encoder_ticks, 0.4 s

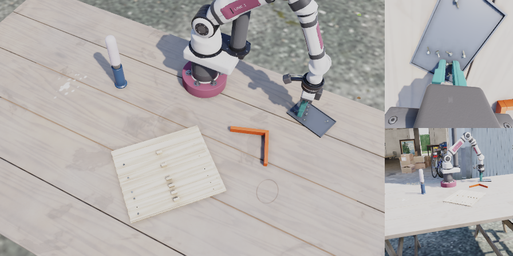R joints -93 42 112 -8 31 -12, -18 375 15, 0 0 -100, 99 12 0, 12. Camera 862 392 1091, -49 -25 -83, -46 89 0
994,2520,3320,1961,2402,1913,12

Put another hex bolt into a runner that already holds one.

990,2517,3324,1960,2402,1800,9
